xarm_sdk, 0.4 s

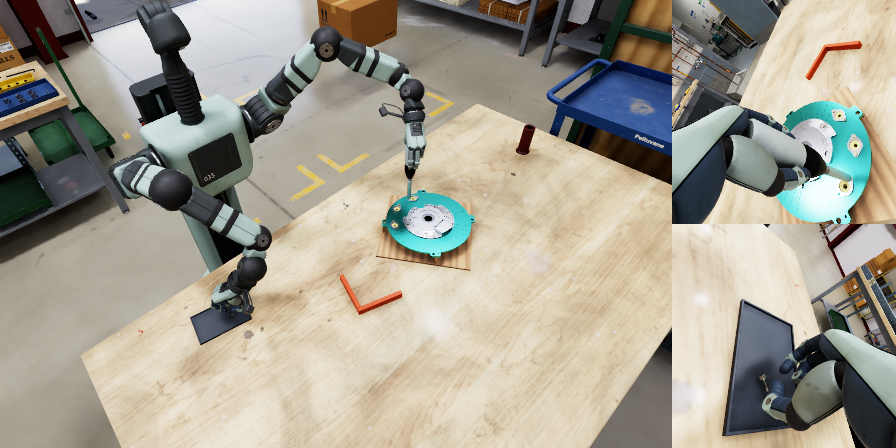R 430 -200 26, 0 -1 -100, -71 -71 0, 4, tips 14 27 91, 15 51 92, 5 37 62, -9 34 55. L 483 448 202, 1 -4 -100, -82 57 -3, 27, tips 12 -19 105, 19 -59 105, 5 -59 106, -9 -36 46. Base. Camera 1124 -329 983, -56 41 -72, 65 75 -7
right.set_servo_cartesian([429.8, -200.1, 26.1, 179.9, -0.4, -45.0])
right.set_gripper_position(46)
right.move_thumb(14.5, 27.2, 90.8)
right.move_index(15.0, 51.4, 91.8)
right.move_middle(5.4, 36.7, 62.3)
right.move_ring(-8.8, 34.0, 55.2)
left.set_servo_cartesian([483.5, 448.2, 202.0, -178.2, -1.7, -124.8])
left.set_gripper_position(284)
left.move_thumb(12.1, -19.5, 104.7)
left.move_index(19.2, -59.2, 105.1)
left.move_middle(4.8, -58.7, 105.8)
left.move_ring(-8.5, -36.3, 46.5)
base.move(0.0, 0.0, 0.0)

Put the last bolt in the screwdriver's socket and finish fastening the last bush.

right.set_servo_cartesian([429.7, -200.1, 26.2, 179.9, -0.4, -45.0])
right.set_gripper_position(49)
right.move_index(14.9, 51.6, 91.9)
right.move_middle(5.4, 36.9, 62.2)
right.move_ring(-8.8, 34.0, 55.3)
left.set_servo_cartesian([481.6, 448.0, 200.1, -178.2, -1.7, -124.8])
left.set_gripper_position(120)
left.move_thumb(14.5, -49.3, 93.8)
left.move_index(18.0, -44.7, 100.9)
left.move_middle(4.6, -42.8, 99.5)
left.move_ring(-8.5, -36.2, 46.9)
base.move(0.0, 0.1, 0.0)
